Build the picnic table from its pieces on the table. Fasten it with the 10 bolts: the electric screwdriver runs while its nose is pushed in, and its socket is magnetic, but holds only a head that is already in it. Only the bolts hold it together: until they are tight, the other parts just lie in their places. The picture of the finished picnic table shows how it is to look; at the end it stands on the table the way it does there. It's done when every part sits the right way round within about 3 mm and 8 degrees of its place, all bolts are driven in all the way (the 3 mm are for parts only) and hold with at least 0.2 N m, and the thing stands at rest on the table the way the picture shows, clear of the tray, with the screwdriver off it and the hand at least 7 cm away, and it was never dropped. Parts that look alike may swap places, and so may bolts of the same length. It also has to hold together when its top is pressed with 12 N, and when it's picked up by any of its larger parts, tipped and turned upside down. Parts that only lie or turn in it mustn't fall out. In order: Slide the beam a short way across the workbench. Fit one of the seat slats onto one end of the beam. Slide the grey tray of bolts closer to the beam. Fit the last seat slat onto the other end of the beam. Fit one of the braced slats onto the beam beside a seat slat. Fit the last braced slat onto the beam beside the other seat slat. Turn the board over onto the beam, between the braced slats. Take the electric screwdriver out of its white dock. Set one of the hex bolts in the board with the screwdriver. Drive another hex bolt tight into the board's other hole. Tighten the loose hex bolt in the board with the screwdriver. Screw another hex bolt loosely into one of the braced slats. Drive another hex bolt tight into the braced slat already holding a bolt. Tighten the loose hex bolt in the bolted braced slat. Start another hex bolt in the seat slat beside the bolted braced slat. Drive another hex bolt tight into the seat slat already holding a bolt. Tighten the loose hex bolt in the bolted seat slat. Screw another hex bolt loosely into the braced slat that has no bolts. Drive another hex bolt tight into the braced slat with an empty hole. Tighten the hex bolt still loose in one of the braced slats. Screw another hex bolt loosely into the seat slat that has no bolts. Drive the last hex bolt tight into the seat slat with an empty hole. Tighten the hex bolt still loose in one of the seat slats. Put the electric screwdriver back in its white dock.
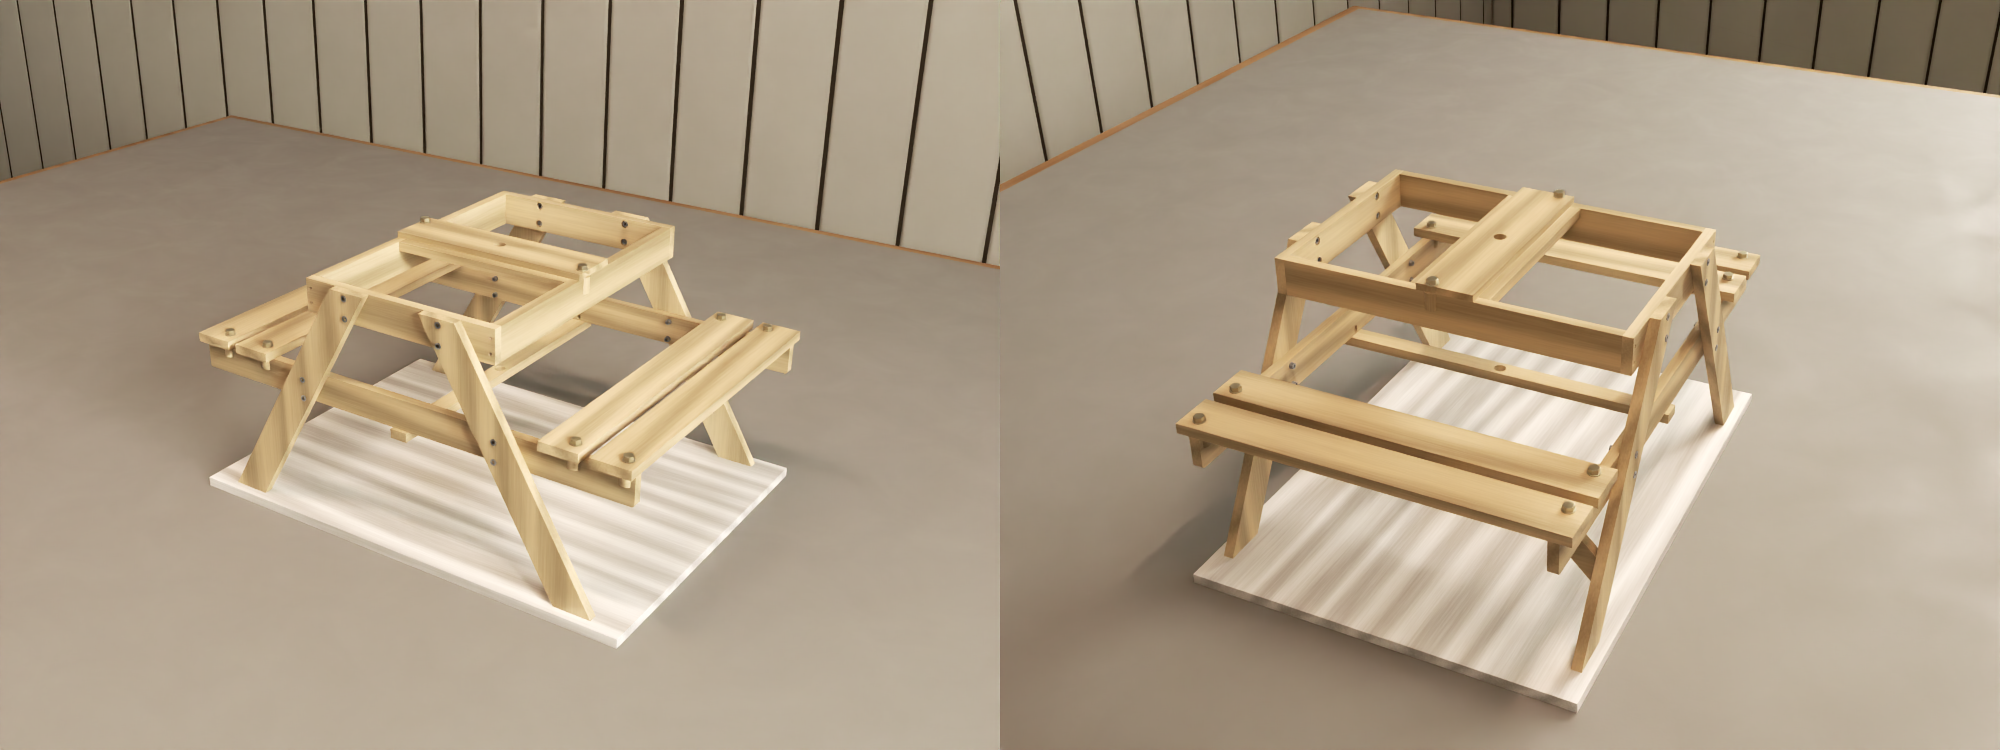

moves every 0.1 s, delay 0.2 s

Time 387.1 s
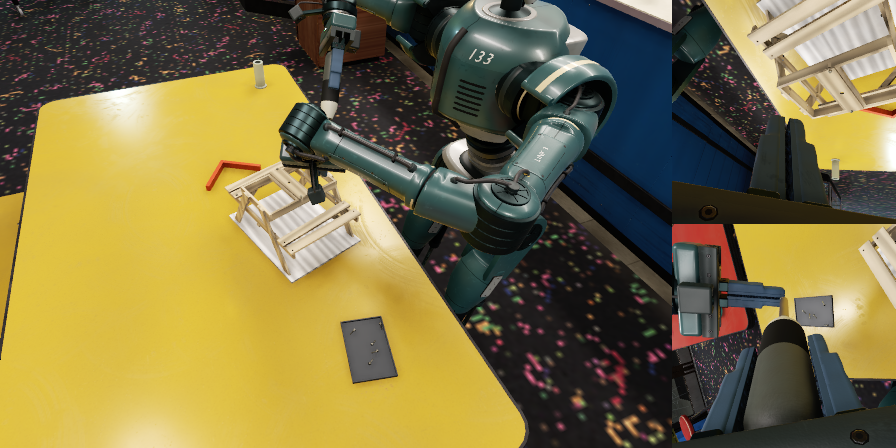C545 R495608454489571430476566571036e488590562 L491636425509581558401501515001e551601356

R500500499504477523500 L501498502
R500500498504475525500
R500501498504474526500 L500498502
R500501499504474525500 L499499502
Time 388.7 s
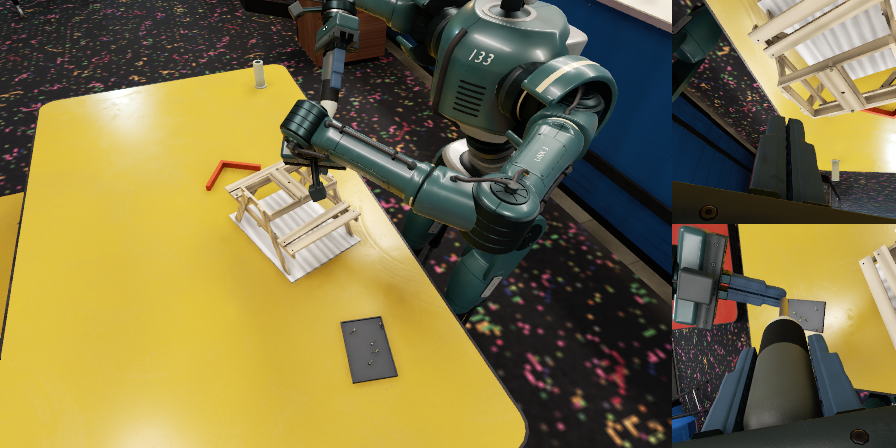C545 R495608454489571430465563570036e488591562 L491636426509581557401501515001e550601356

hold
L501497501
hold
hold
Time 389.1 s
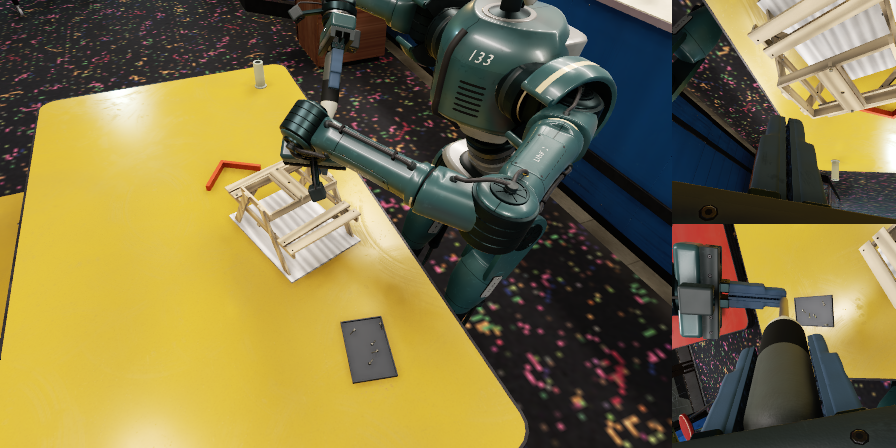C545 R495608454489571430475566571036e488590562 L491636426509581557401501515001e550601356

hold
hold
hold
hold
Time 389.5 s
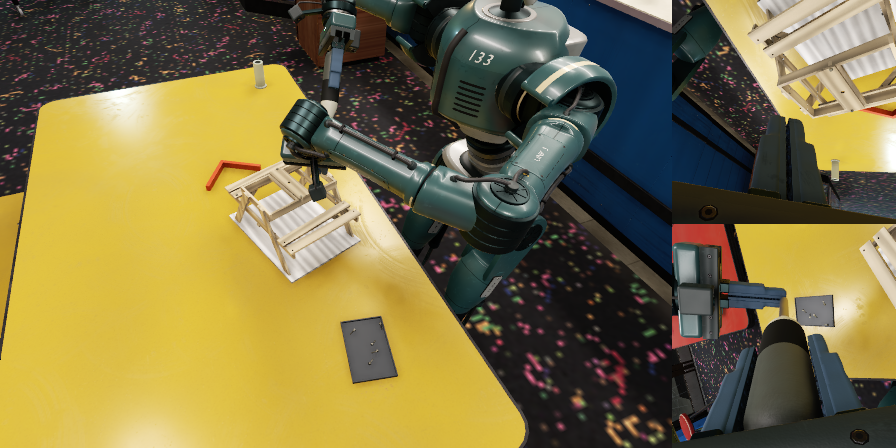C545 R495608454489571430475566571036e488590562 L491635426509581557401501515001e550601356

hold
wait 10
L500500501501500500514
L500500501501500500508
hold
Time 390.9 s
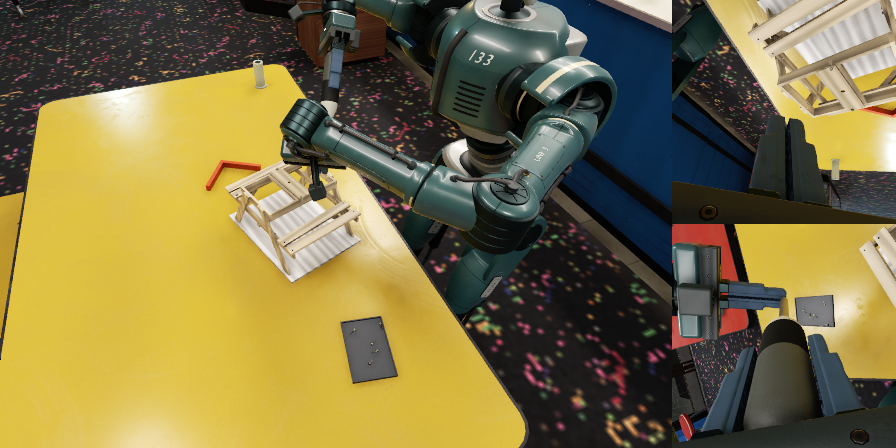C545 R495608454489571430475566571036e488590562 L491635426509581558401501515002e550601356

L501500499
R499498502 L501502497500501500500
R494497508502497503500 L500510490499504502500
R487498514506493506500 L500519483499508506500
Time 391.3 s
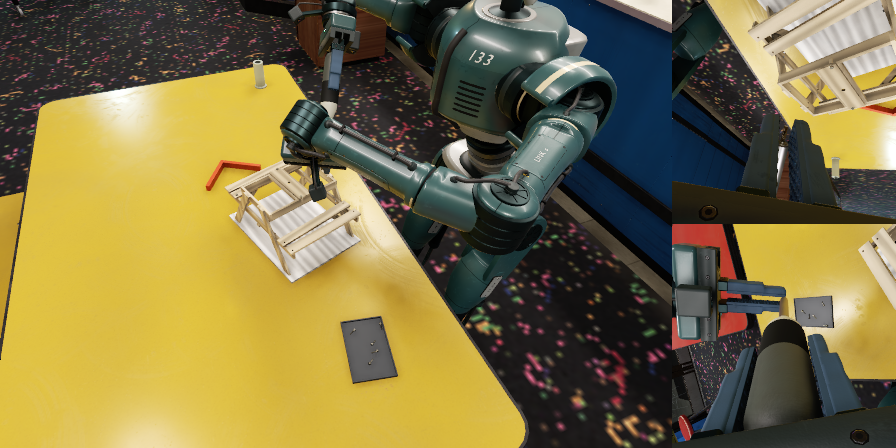C545 R495609453489571430475566571036e488590562 L491635426509581558401500515009e550601356

R475506517510488509500 L504524482499517512500
R467514516513483512500 L507525484498525517500e510509493
R463518515514481512500e497504497 L509524486497528519500
R462519514515481512500 L509523487497529519500
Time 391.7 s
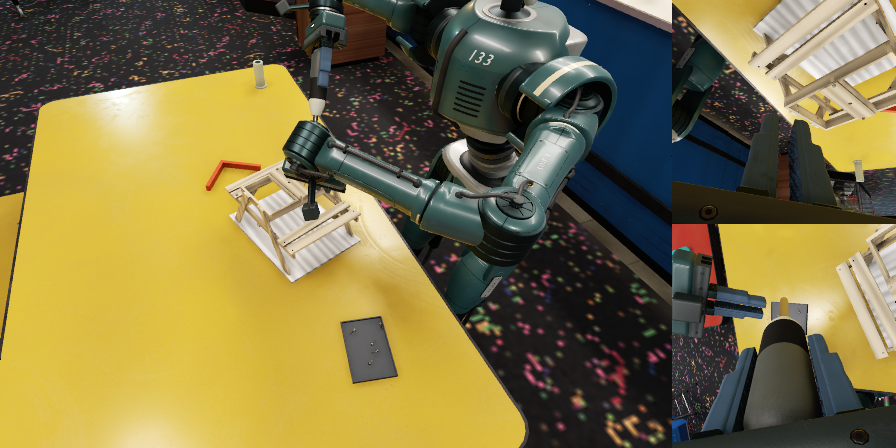C545 R487610459490577437459554573036e489591564 L493643420509583555407488534009e553605354

R462520514515480511500 L509523487497530518500
R461521514514479510500 L510524487497530517500
R460520514514478509500 L510522487497530516500
R462521515514478508500 L510523487496530516500
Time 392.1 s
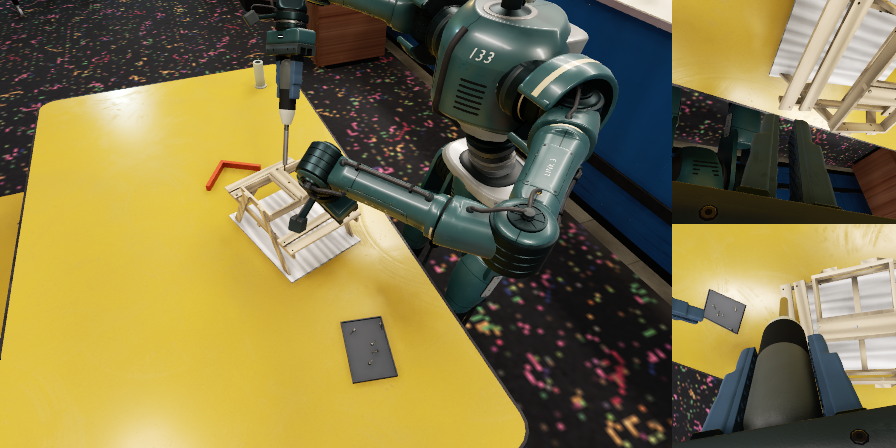C545 R470619465493588453431530566036e487593561 L497654414508588547436469570009e557608351

R463523514514477507500 L509523487496531515500
R462523513513477506500 L509523488497532514500
R462522512513477505500 L509523487497532514500
R462522512513476504500e492500476 L510523486496532514500
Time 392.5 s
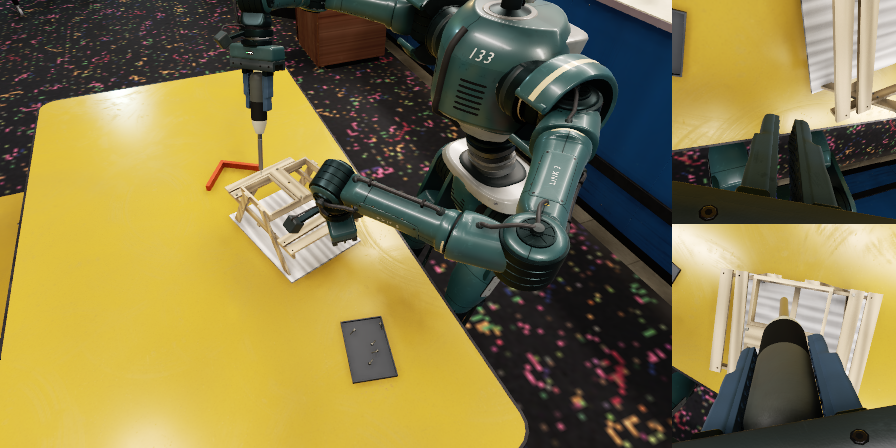C545 R451630471497596473408508539036e483595553 L502665407507592537489463592009e563613349

R463524512513476503500 L510523486496532513500e510505496
R463524512512477502500 L509523487496532511500
R467524511511479501500 L509522487496532511500
R473522509509483501500 L510522487496533510500
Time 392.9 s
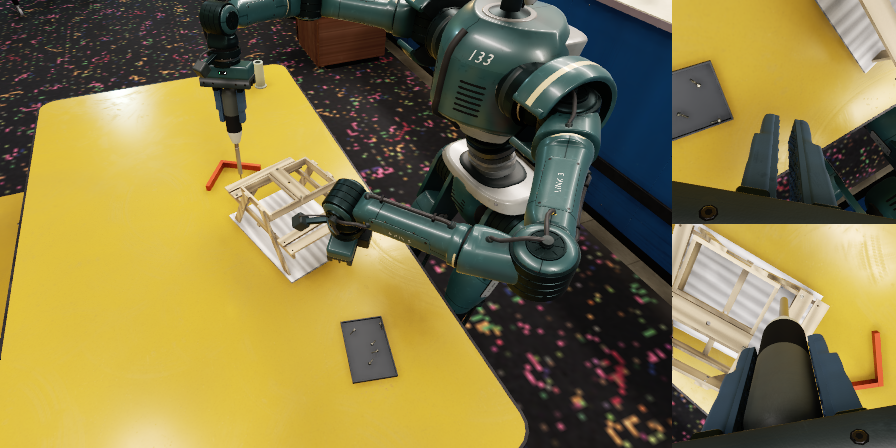C545 R436639476499599489400500509036e480596544 L505674402505595530534470589009e566616348

R484517504505490501500 L509521486496533510500
R494512502 L509521486496533509500
R499505500 L510522487495533508500
L510523487495534508500e506501498
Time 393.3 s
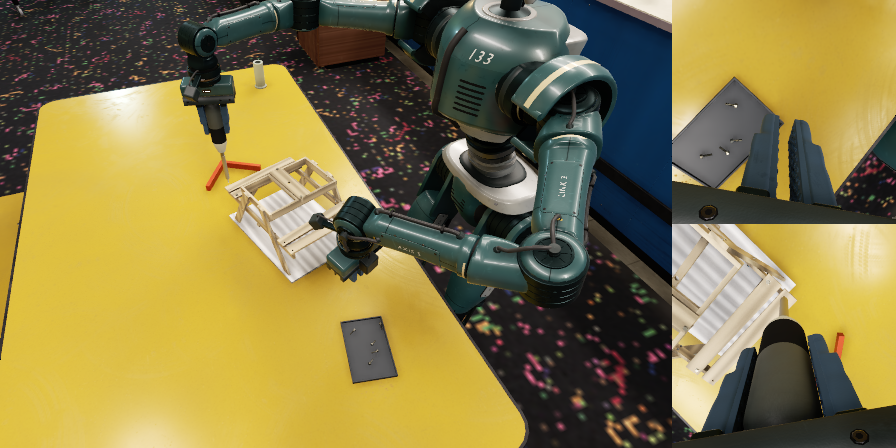C545 R426649479500600499401500489036e478599534 L509685395503598521580485558009e571619347

L510523486495534507500
L510522486495533506500
L510521487495534505500
L509522487495534505500
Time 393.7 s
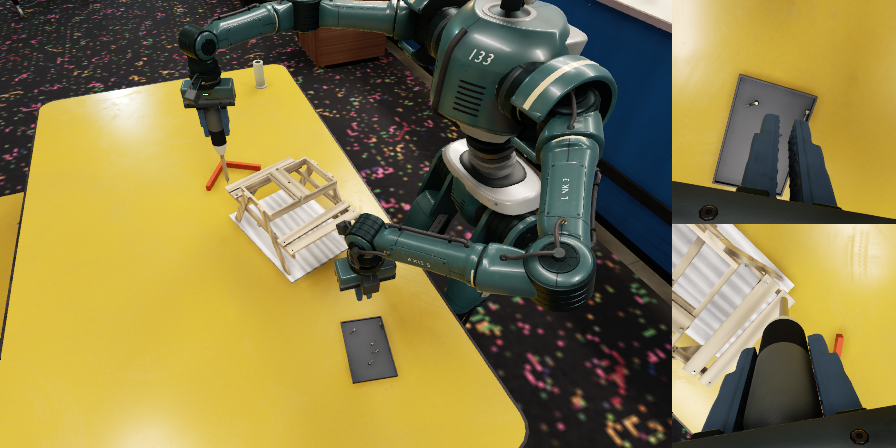C545 R426650479500600499401500489036e478599534 L513694390502599513598496518009e573619346

L509522486495533504500
L509521487495532503500
L507518489496527502500
L506514491497522502500
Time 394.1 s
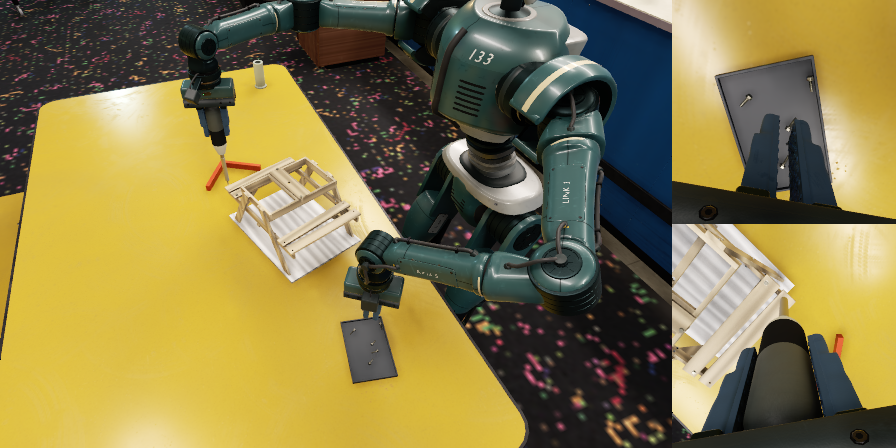C545 R426649478500600499401500489036e478599534 L517705383500600504593502463009e577622346

L505511493497517501500e501498500
L504508495498513501500
hold
L501502499499502500500
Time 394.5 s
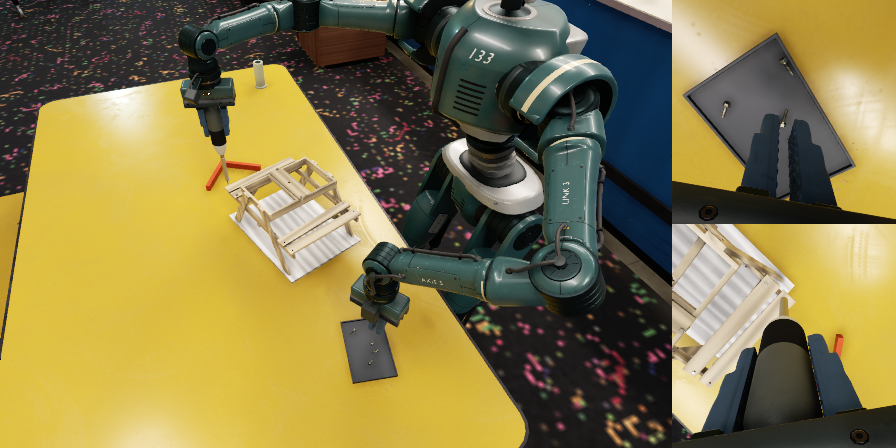C545 R426649478500600499401500489036e478599534 L519709380499600500580501441009e577622346

L500500500
hold
hold
hold
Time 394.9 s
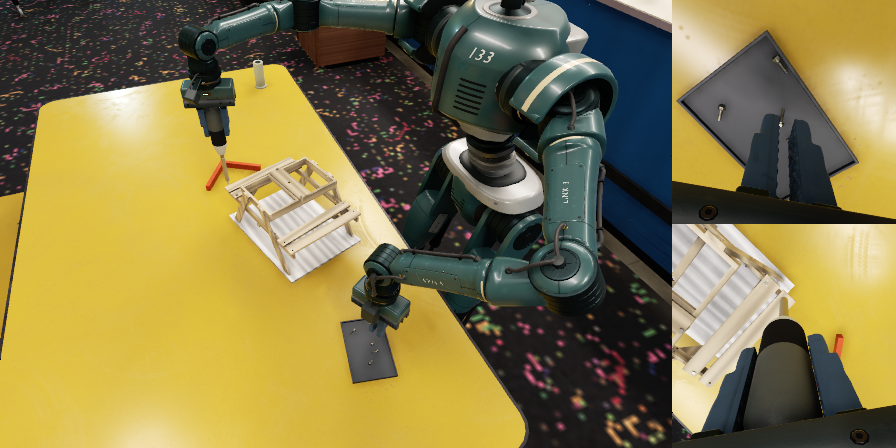C545 R426649478500600499401500489036e478599534 L519710380499600499578500437009e577622346

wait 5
R500501501 L500502500
R501507502 L500510500
R501511503 L500517499
R501510502 L500518499
